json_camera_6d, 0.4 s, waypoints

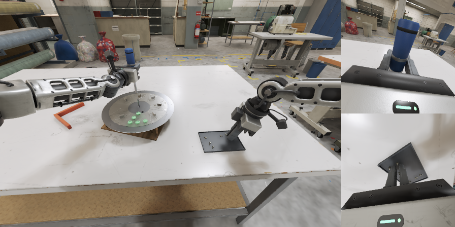R 226 83 506, -25 71 66, -30 59 -75, 9. L -169 -218 619, 19 -60 77, 98 11 -15, 34. Base. Head -4 38. Camera 398, 0 -79 -62
{"right": {"position": [0.226, 0.083, 0.506], "rotation": [0.918, 0.391, -0.066, -0.304, 0.586, -0.752], "gripper": 0.009}, "left": {"position": [-0.169, -0.218, 0.619], "rotation": [-0.004, -0.789, -0.615, 0.982, 0.114, -0.151], "gripper": 0.034}, "base": [0.000, 0.000, 0.000], "head": [-0.072, 0.665]}

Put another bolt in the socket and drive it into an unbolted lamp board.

{"right": {"position": [0.226, 0.086, 0.508], "rotation": [0.918, 0.392, -0.065, -0.303, 0.586, -0.751], "gripper": 0.009}, "left": {"position": [-0.167, -0.218, 0.619], "rotation": [-0.004, -0.789, -0.614, 0.982, 0.114, -0.152], "gripper": 0.000}, "base": [0.000, 0.000, 0.000], "head": [-0.072, 0.665]}
